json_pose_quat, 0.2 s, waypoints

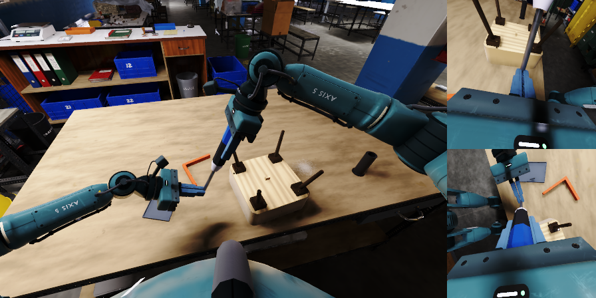R 449 10 295, -9 36 -93, 98 18 -3, 31. L 430 84 138, 24 -87 -43, -96 -27 0, 2. Base. Head 2 43. Camera 112 3 612, 73 3 -68, 4 -100 0
{"right": {"position": [0.449, 0.010, 0.295], "rotation": [0.154, -0.630, -0.753, -0.111], "gripper": 0.031}, "left": {"position": [0.430, 0.084, 0.138], "rotation": [0.324, 0.674, -0.512, 0.422], "gripper": 0.002}, "base": [0.000, 0.000, 0.000], "head": [0.036, 0.752]}

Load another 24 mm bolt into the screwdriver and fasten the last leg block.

{"right": {"position": [0.448, 0.012, 0.292], "rotation": [0.155, -0.630, -0.753, -0.111], "gripper": 0.000}, "left": {"position": [0.429, 0.083, 0.143], "rotation": [0.327, 0.669, -0.510, 0.429], "gripper": 0.000}, "head": [0.039, 0.752]}
